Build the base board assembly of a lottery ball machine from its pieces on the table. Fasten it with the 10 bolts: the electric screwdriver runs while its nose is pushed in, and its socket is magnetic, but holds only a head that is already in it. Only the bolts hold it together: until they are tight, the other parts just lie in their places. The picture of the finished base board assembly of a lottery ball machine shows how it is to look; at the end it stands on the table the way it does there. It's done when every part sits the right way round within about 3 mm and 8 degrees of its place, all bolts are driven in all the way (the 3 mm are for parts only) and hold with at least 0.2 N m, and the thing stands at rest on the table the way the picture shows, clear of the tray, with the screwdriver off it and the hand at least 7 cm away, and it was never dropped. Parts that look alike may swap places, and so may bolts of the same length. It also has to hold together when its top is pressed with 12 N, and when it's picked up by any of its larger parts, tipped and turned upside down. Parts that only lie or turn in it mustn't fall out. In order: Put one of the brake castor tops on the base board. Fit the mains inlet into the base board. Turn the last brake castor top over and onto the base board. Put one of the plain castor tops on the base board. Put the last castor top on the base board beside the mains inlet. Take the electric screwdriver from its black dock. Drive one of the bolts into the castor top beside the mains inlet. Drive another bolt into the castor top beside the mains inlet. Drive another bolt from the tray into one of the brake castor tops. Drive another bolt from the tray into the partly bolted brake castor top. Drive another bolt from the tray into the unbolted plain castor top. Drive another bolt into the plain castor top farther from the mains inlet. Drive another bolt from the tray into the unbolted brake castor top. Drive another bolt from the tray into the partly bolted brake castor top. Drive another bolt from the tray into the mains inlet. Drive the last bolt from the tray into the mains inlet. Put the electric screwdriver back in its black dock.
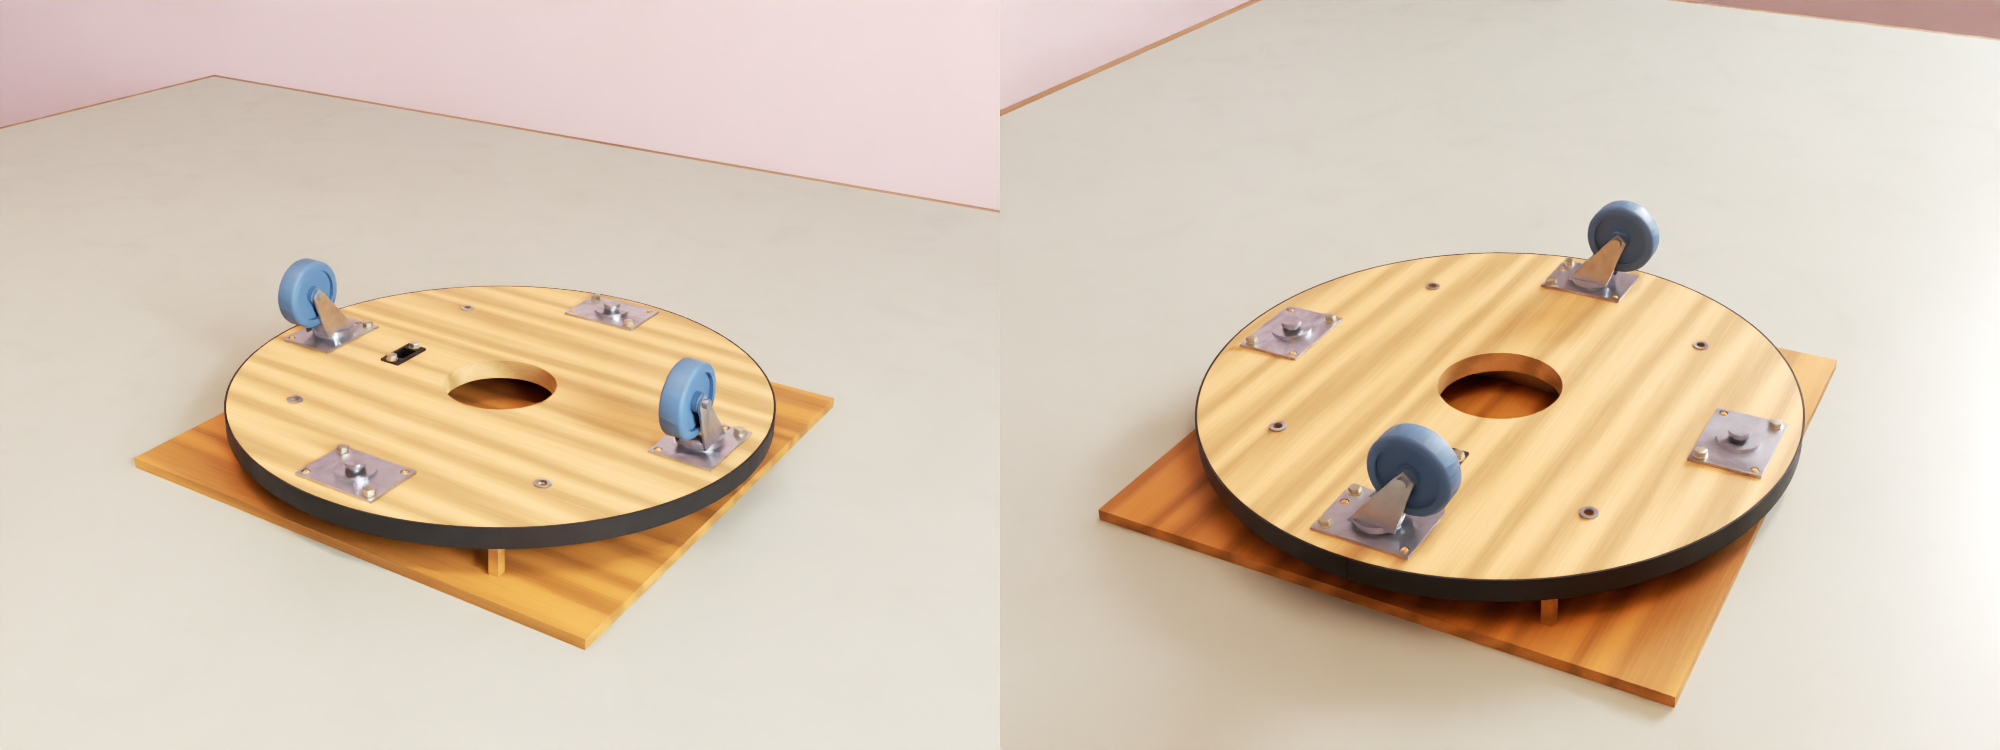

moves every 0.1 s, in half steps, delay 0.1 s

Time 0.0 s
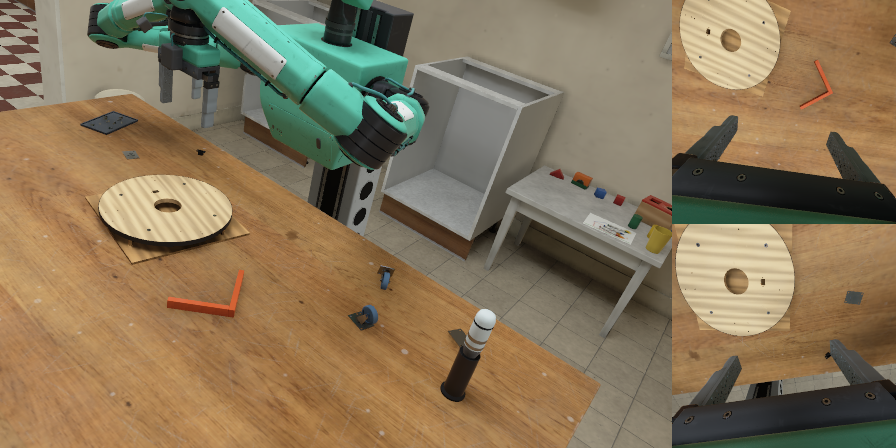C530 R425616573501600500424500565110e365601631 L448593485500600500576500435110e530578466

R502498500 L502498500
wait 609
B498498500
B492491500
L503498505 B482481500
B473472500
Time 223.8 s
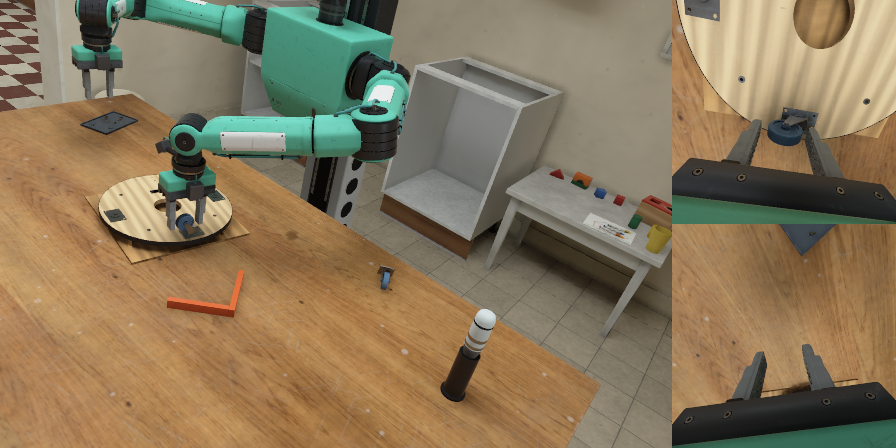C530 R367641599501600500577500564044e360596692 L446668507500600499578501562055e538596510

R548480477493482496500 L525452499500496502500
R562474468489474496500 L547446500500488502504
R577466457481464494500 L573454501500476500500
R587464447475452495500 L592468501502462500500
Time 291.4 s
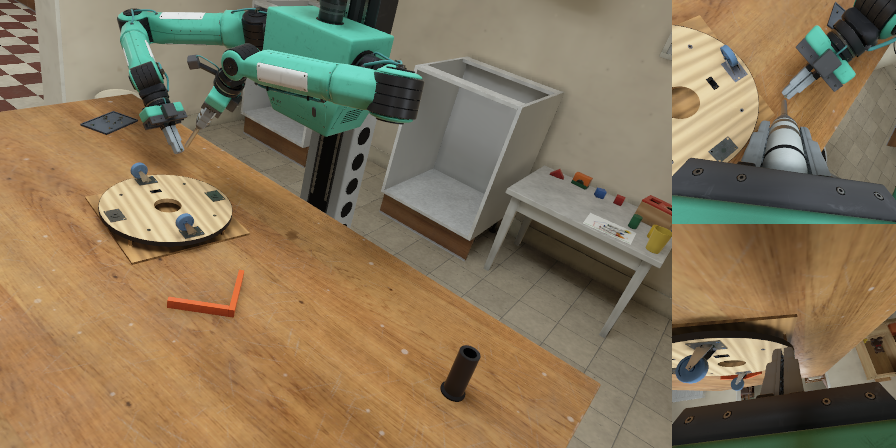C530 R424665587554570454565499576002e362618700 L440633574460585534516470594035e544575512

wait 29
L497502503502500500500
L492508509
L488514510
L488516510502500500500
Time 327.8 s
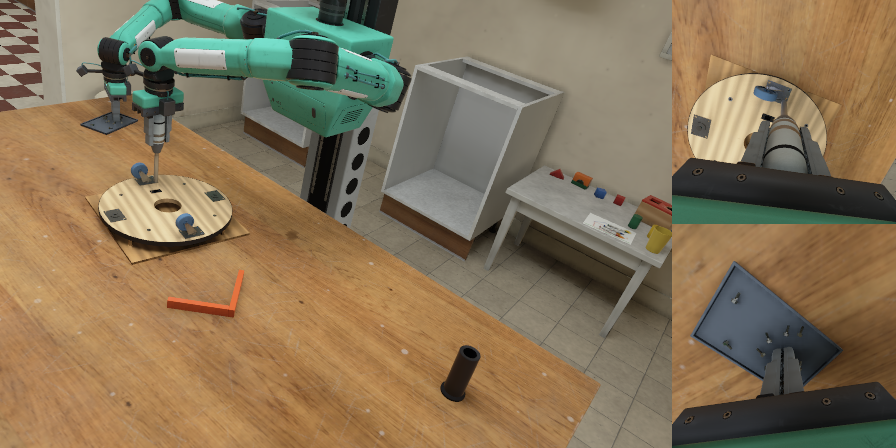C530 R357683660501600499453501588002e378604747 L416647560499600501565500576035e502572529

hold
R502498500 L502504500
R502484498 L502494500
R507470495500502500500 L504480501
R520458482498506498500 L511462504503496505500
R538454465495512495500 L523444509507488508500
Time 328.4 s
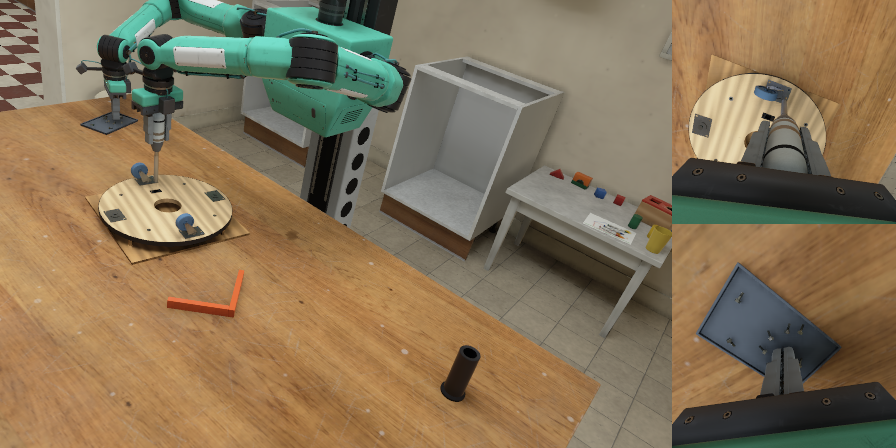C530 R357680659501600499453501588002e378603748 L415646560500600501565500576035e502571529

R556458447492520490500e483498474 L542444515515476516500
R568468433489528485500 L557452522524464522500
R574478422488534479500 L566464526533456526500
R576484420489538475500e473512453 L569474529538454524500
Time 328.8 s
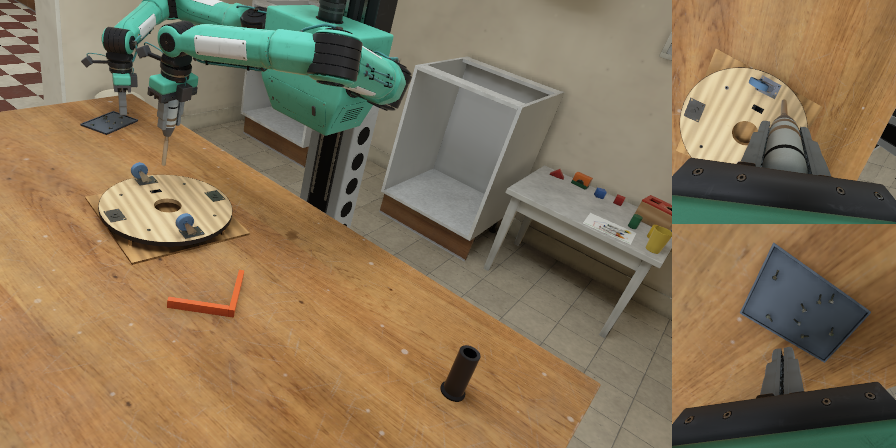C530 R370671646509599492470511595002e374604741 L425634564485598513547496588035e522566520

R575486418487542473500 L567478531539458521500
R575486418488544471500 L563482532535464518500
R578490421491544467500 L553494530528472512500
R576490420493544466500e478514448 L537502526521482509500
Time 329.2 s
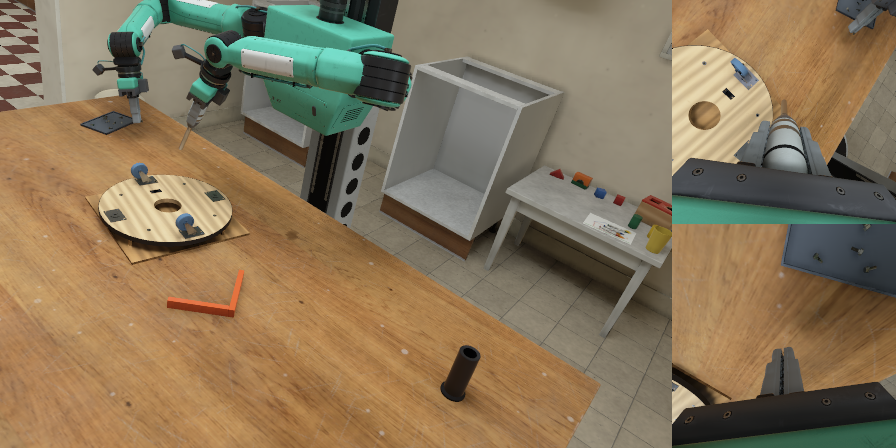C530 R384669630523595481500520598002e370606734 L437631570466590529524479595035e539570514

R577488418493542464500 L517512518511490504500e521512496
R578486421496540462500 L502514509506496501500
R578486423498538463500e482520443 L499508506
R576484422499536465500
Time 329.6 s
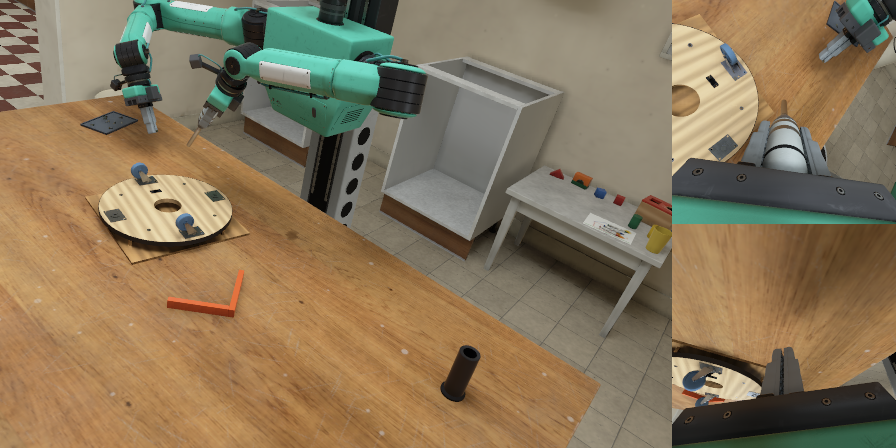C530 R401667612540586467536518591002e366611722 L441633574460585534516470594035e545572513

R574486424499530467500
R568490429500524471500
R558494439501518478500
R549496451499514484500
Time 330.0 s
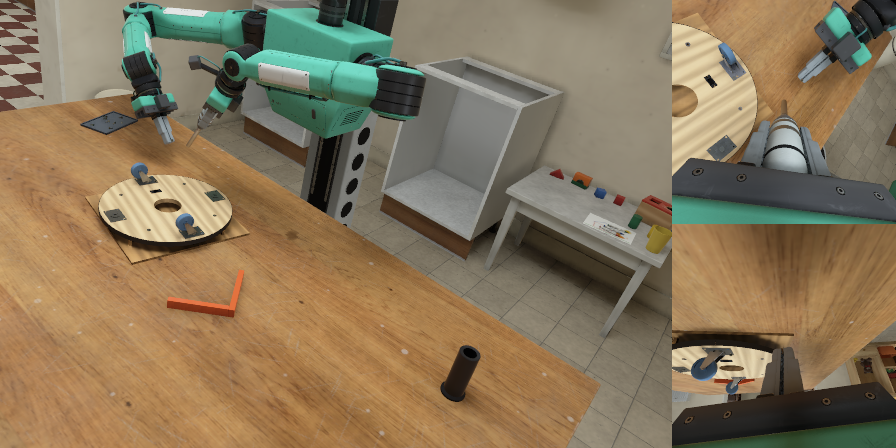C530 R416664596551575457559505580002e363615708 L441633574460585535516469594035e545573513

R535504469500508490500
R522510484499504496500
R509506494
hold
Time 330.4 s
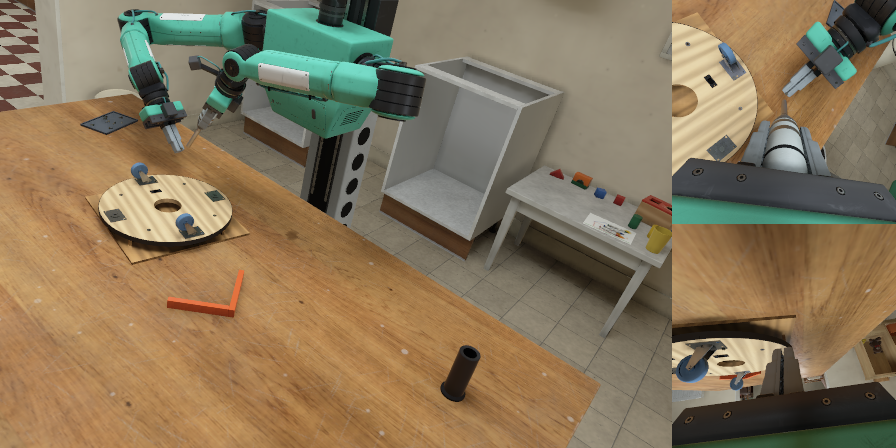C530 R424665588554570454565499576002e362619700 L441633574460585535516469594035e545573513

hold
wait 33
L502498500500500502500
L502508500505500507500
L500520498510500512500e517530489
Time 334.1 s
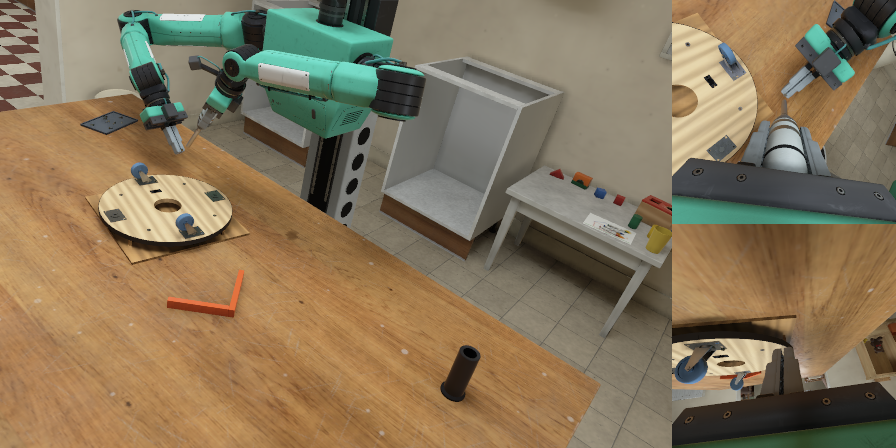C530 R424665588554570454565500576002e362619700 L441633574460585535516469594035e545573513

L501526496513498515500
R502500500 L500526498513498517500
L498522502508500512500
R502496502 L497510505
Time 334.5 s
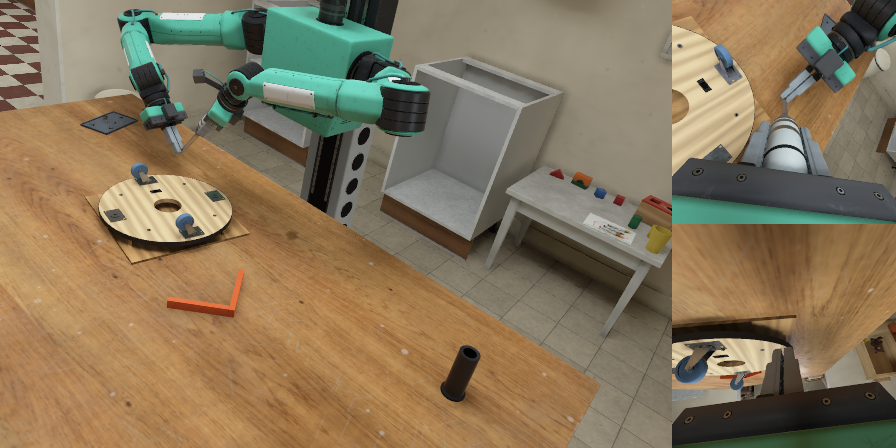C530 R424665588554570454565500576002e362619700 L441639574451577541519463591035e550581510

L496500507
R502496500500500500500
L502500500
L503502497
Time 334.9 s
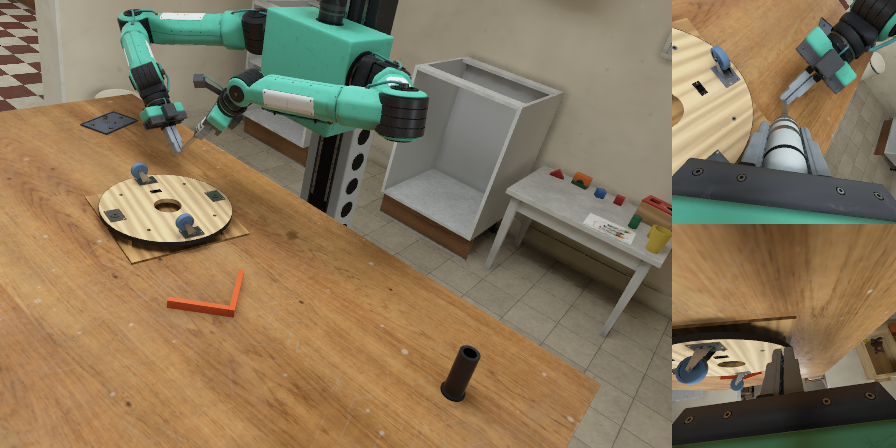C530 R424665588554570454565500576002e362618700 L440641574450576542520463591035e549583510

L504502501
L505500505
L501496504500500500500
L498496502
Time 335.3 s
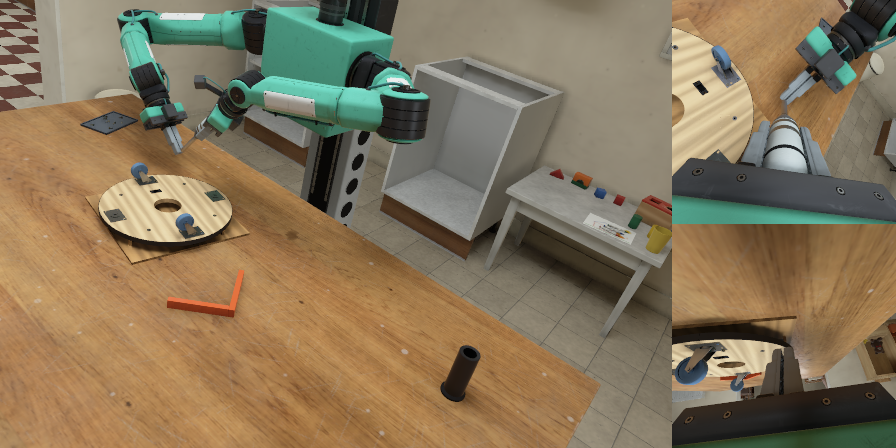C530 R424665588554571454565499576002e362618700 L440641574449575542520463591035e550583510

R502498500 L498498500
L502502498495506503500
L502502500480528516500
L499502504466550527500
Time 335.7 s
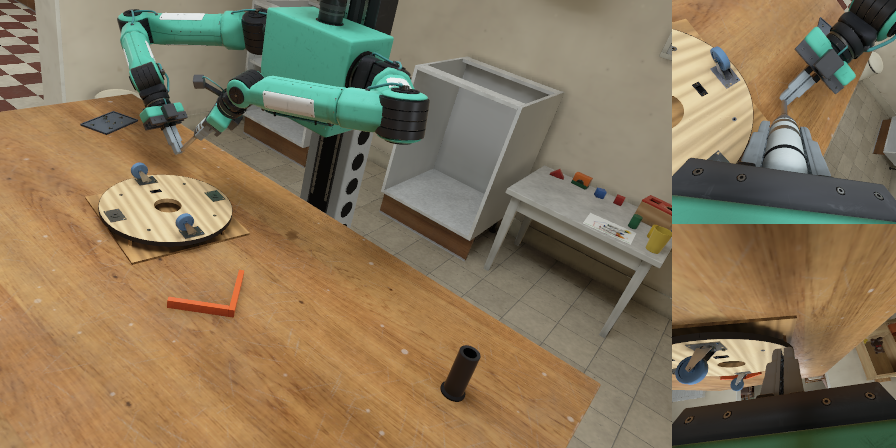C530 R424665588554570454565500576002e362619700 L440641574450575543522463590035e550584510

L497500503460558532500e492516498
L498500502460560534500
L500498500460562534500
L500498500460560534500
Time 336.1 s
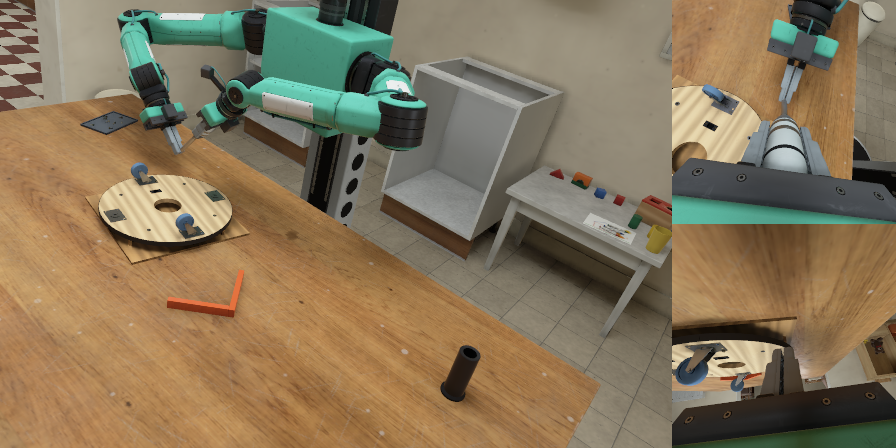C530 R424666588554571454565500576002e362619700 L440641574450575543562497578035e550587509

L500498500460560534500e496516499
L500498502465552529500
L500498502487520512500
L502498502507490495500
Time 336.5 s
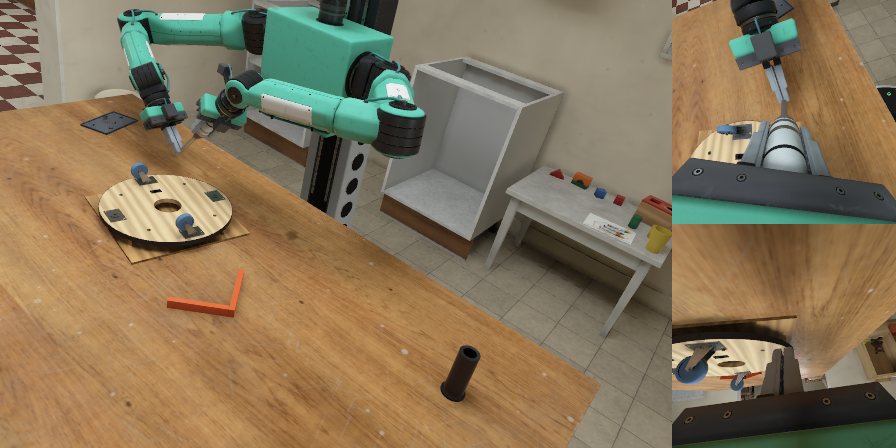C530 R424665588554570454565500576002e362619700 L439641574450575543585533540035e550591509

L502498500509486494500
hold
hold
L500498502500498500500
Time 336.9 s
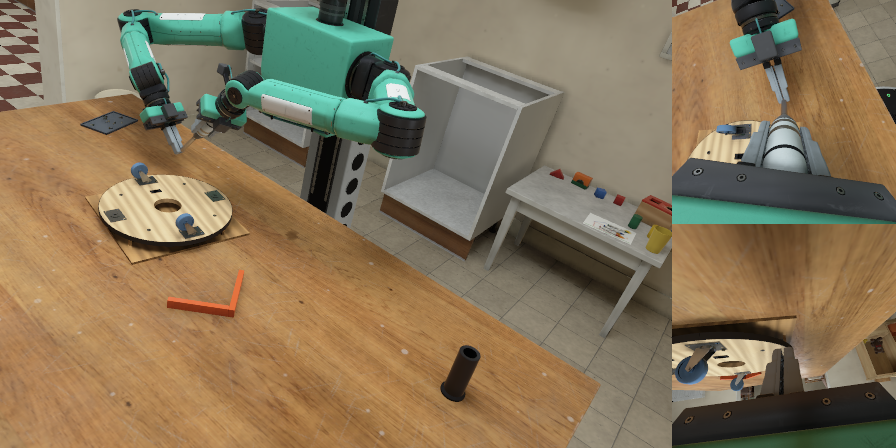C530 R424665588554570454565500576002e362619700 L439641574450575543584529546035e550591509

hold
hold
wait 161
R504498501500500500514
R504498501500500500512
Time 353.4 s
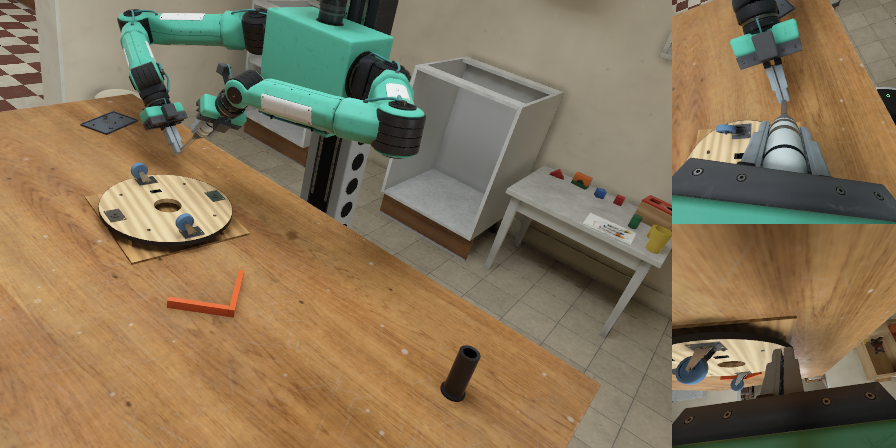C530 R424665588554570454565500576002e362619700 L439641574450575543584529546035e550591509

hold
hold
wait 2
R497494503 L506492499
R490484510 L511482494
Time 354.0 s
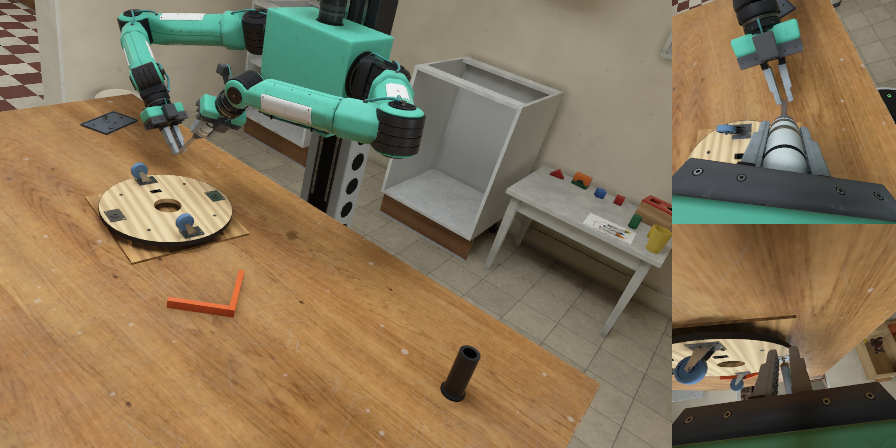C530 R424665588554570454565499576014e362619700 L439641574450575543584529546035e549591509

R478478524499498504500 L507474487499498496500
R465482541500494508500 L487468483497494487500
R449492559501490515500 L463466484493488476500
R437500574502486521500 L441470487485480464500
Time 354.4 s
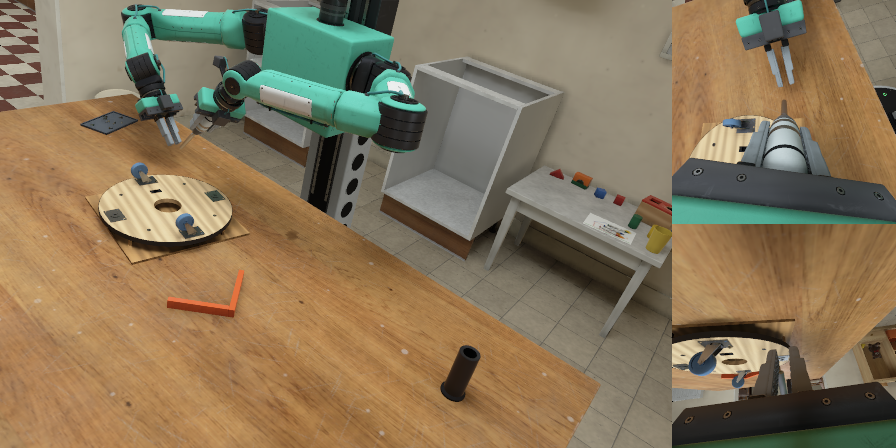C530 R416662596551574456562503578014e363615710 L436635570456581539584522549035e545585510

R431504585505484526500 L431476489479474457500e370414542
R430504587506480528500 L429480489476468452500
R429504585506476530503 L431484487473466453500
R427504585507474532500 L435494488474468460500
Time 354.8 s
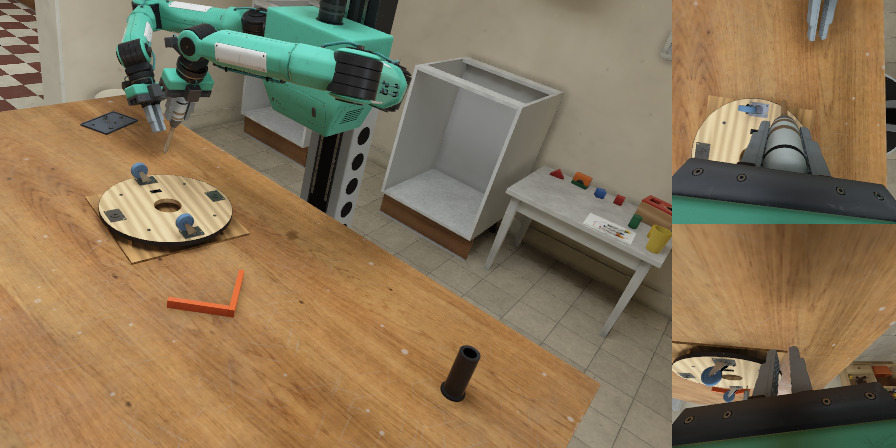C530 R402663612542583464550511586014e366610722 L423632568479596519578505563035e523571518

R425502582509474533495 L445506490476474468500
R425504582511472533500 L460522494482480478500
R425506582512470531500 L478532495488488487500
R427508583512470529500 L495530497
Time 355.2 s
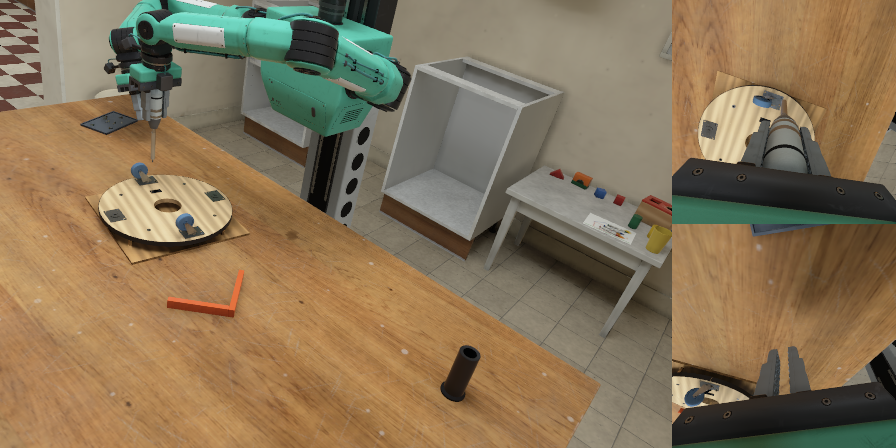C530 R385664631527593477529515595011e371606735 L411635566499600502566499575035e500565532

R429510585515472528500 L502520498
R431510585515474526500
R431512585513474523500
R431518583514476521500
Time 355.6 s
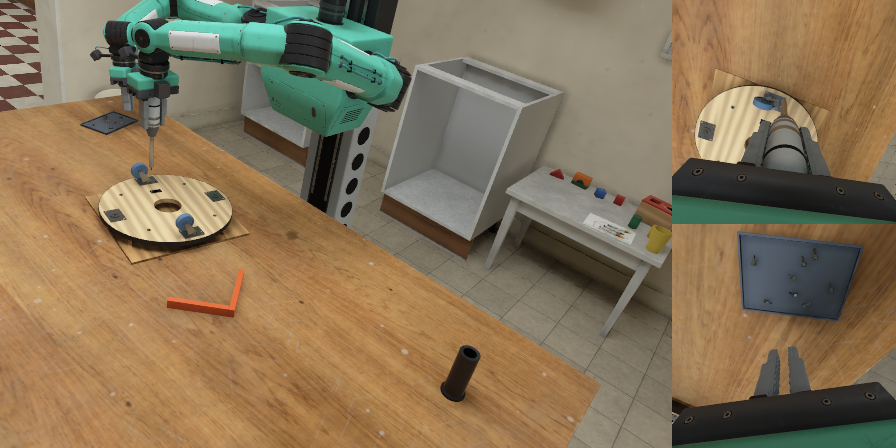C530 R370667649512599490505509599011e377603745 L411639566499600501565500576035e498567533

R437526574513482517503
R453532557510486512500
R469532538507490508497
R488528518503496505500
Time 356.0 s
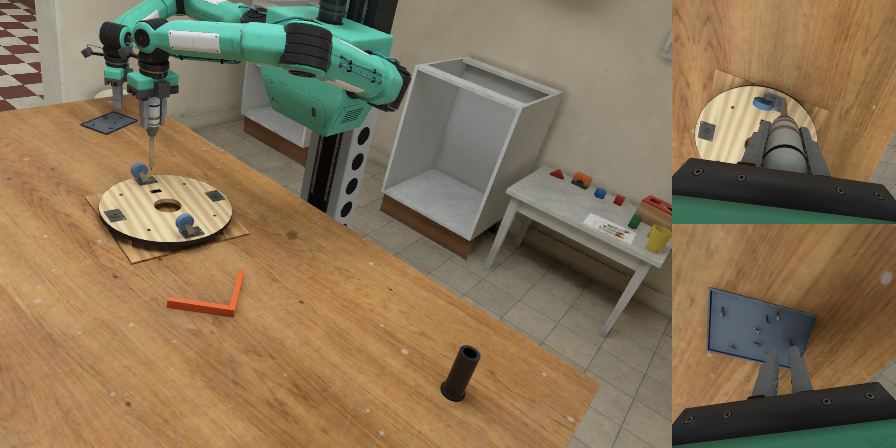C530 R357673664502600499491501600014e382600752 L411639566499600501565500576035e498567533

R499520506
R502508500
hold
hold
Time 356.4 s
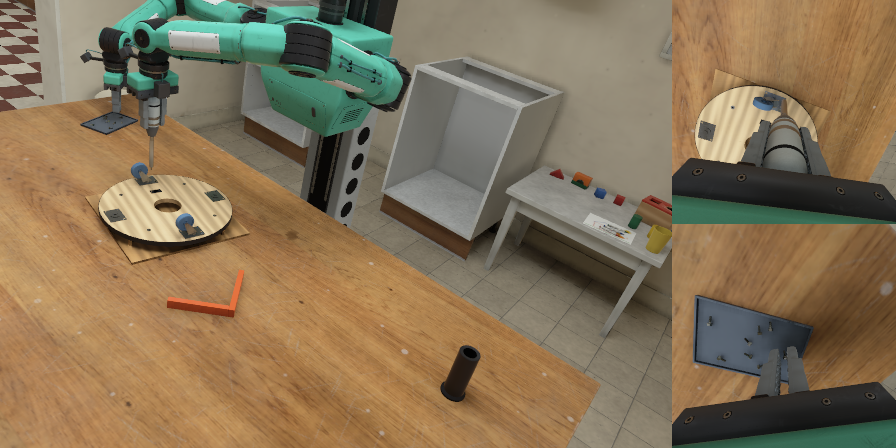C530 R356677665501600500491500600009e382600753 L411639566499600501565500576035e498567533

hold
hold
hold
hold
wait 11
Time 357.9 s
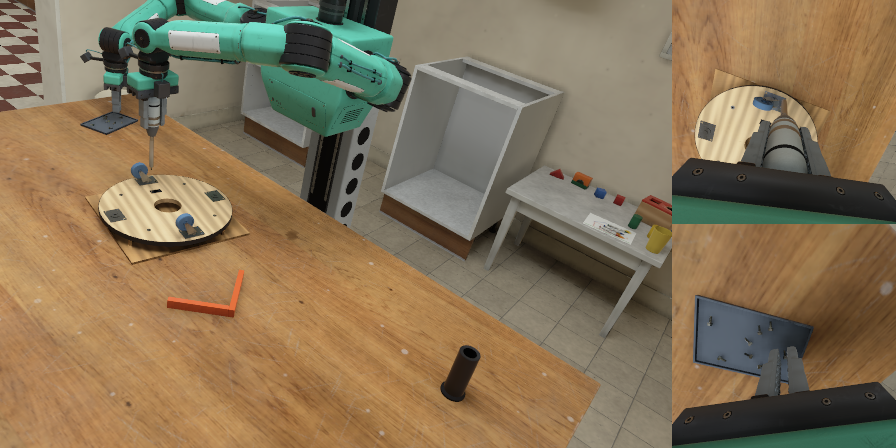C530 R356677665501600500491500600009e382600753 L411639566499600501565500576035e498567533

hold
hold
hold
hold
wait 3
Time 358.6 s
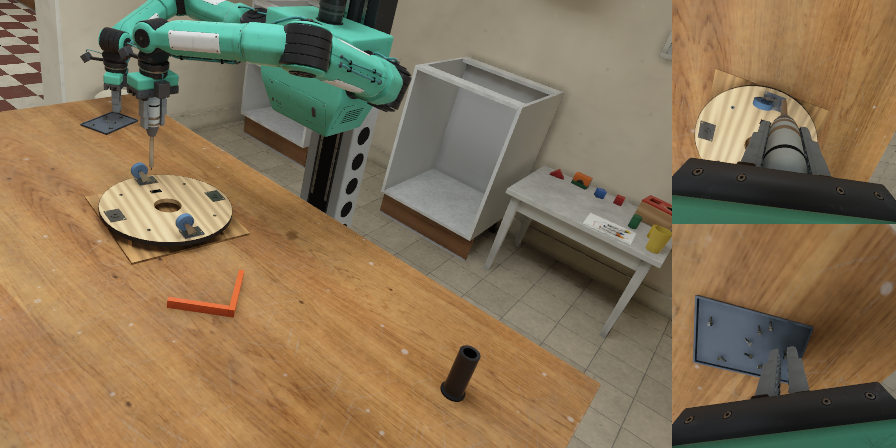C530 R356677665501600500491500600009e382600753 L411639566499600501565500576035e498567533

hold
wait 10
R504502501500502500500 L504502499
R504510501500506500500 L505512497498500500500e495504505
R504516501500508500503 L505520495
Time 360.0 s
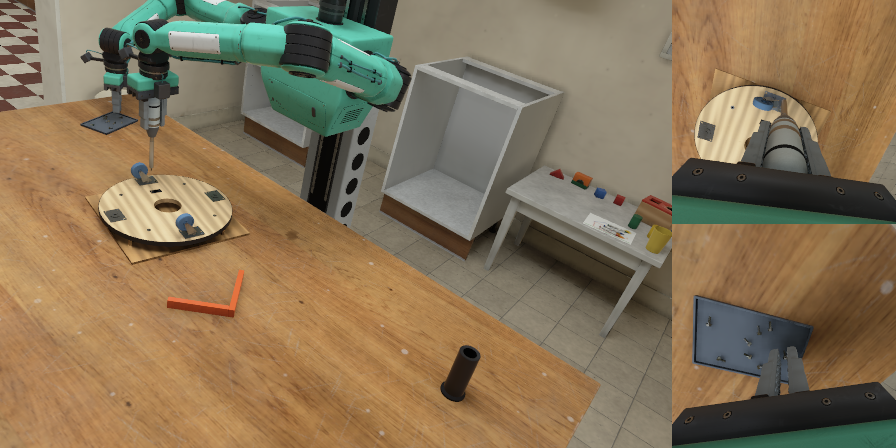C530 R356678665501600500492500600009e382600752 L411640566499600501565500576035e498567533

R504520499500508500503 L504518499
R504520499500506500496 L504510499
R504514501 L502504498
R502506500
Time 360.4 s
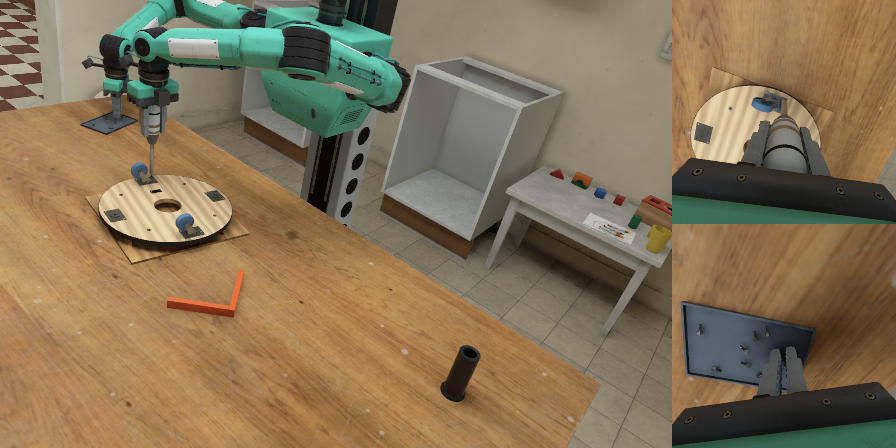C530 R356683665501600500497500600006e381602752 L411644565500600500565500576035e497568533

R502502500 L505500503
hold
L502500502
L498500500
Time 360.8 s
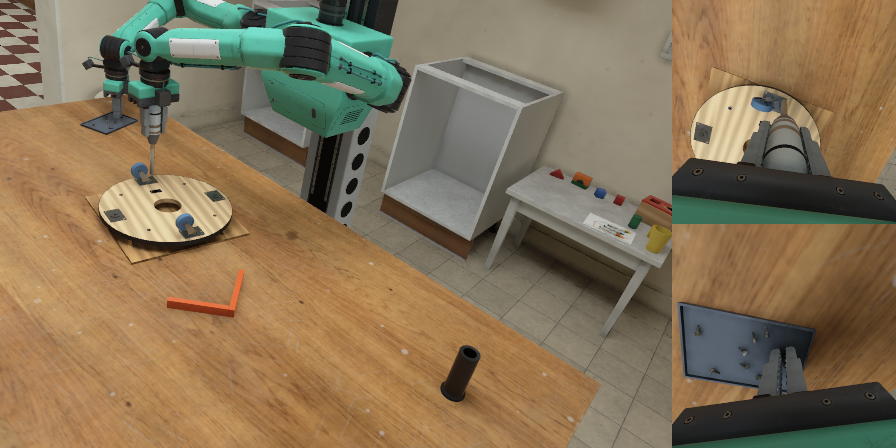C530 R356683665501600500497500600006e381602752 L412644565500600500565500576035e497568533

L500502498
hold
L506496501
L505496503
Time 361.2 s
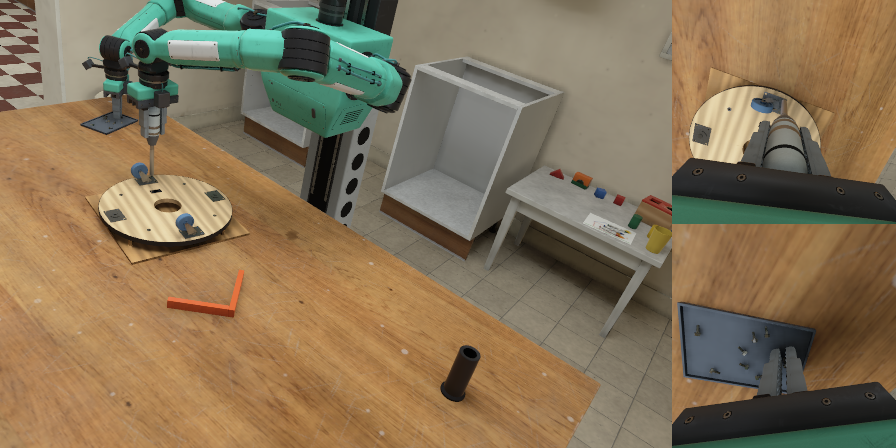C530 R356683665501600500497500600006e381602752 L411645565500600501565499576035e497569533

hold
L500496500
hold
hold
